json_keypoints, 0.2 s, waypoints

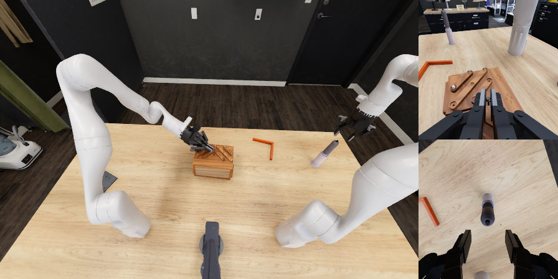R 439 -593 1029, 0 0 -100, -50 -87 0, 50. L 385 36 951, -32 -86 -41, -94 35 2, 6. Camera -83 4 1581, 64 4 -77, 6 -100 0
{"right": {"points": [439.0, -593.4, 1149.5, 456.1, -562.6, 1029.6, 421.2, -623.1, 1029.4]}, "left": {"points": [423.8, 138.5, 1000.0, 372.9, 40.3, 951.6, 397.3, 31.3, 951.1]}}

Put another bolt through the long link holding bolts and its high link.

{"right": {"points": [438.9, -593.4, 1149.5, 456.1, -562.6, 1029.6, 421.2, -623.1, 1029.4]}, "left": {"points": [405.3, 95.7, 993.9, 357.2, -5.4, 949.5, 375.9, -12.6, 950.3]}}
